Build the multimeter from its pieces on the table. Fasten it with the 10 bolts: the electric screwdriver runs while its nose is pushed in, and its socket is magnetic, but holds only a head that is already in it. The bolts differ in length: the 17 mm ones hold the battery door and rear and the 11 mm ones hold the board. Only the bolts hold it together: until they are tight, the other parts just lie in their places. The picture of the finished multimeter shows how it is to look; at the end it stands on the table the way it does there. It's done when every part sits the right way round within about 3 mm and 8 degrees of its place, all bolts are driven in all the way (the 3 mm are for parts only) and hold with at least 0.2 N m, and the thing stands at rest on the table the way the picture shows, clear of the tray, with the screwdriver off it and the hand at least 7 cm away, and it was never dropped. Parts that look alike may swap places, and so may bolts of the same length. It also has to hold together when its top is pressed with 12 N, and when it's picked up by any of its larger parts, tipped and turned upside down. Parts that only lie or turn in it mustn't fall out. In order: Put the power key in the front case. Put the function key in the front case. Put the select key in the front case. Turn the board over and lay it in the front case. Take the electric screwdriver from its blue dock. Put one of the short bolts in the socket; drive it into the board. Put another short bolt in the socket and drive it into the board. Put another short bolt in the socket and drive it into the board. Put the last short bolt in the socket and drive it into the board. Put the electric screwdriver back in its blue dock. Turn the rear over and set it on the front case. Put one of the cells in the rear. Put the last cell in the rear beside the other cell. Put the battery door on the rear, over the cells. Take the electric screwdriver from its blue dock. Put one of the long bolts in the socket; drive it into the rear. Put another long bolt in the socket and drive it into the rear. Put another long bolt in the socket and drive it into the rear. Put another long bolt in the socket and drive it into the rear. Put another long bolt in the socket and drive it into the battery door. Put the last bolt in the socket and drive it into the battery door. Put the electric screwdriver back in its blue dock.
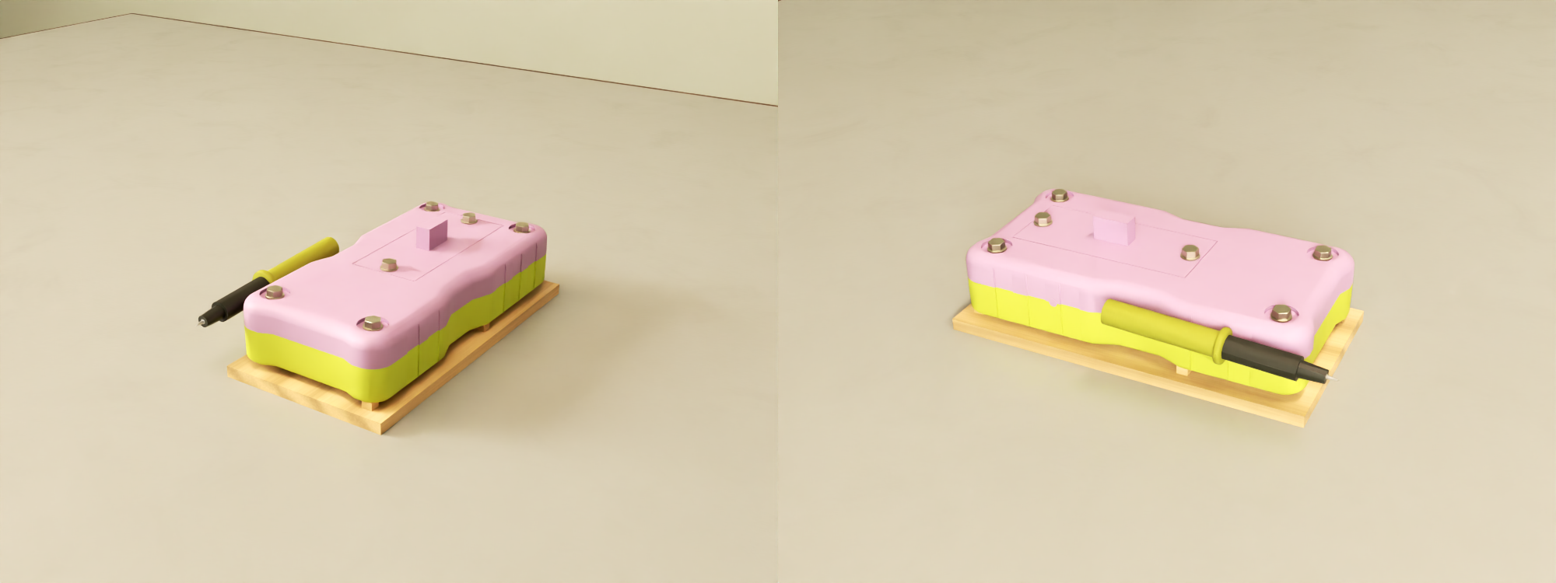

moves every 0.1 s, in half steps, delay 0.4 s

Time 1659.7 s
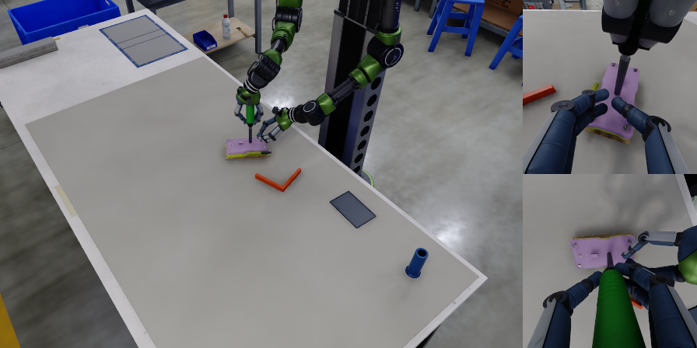C546 R491766582502600500599498512015t500483645i512515646m488517646e530704667 L503786582421556474469500595004t500511645i512490646m488490646e616706610

hold
R502510504
hold
R502512504
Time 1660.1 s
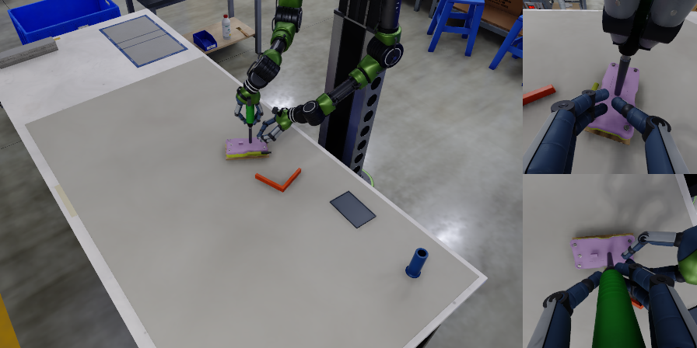C546 R491766582502600500599498512015t500483645i512515646m488517646e530704667 L503786582421556474469500595004t500511645i512490646m488490646e616707610

hold
R502510504
hold
hold
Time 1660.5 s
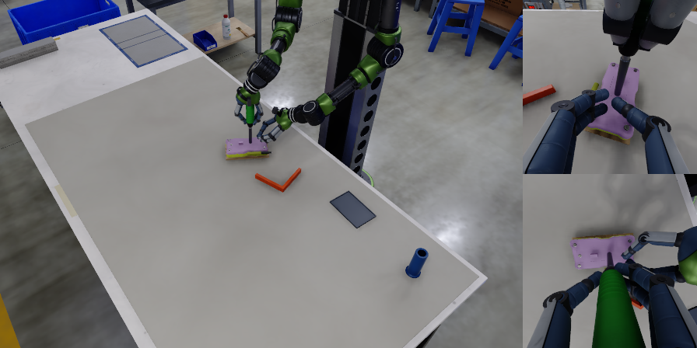C546 R491766582502600500599498512015t500483645i512515646m488517646e530704667 L503786582421556474469500595004t500511645i512490646m488490646e616707610

R502510504
hold
R502510504
hold
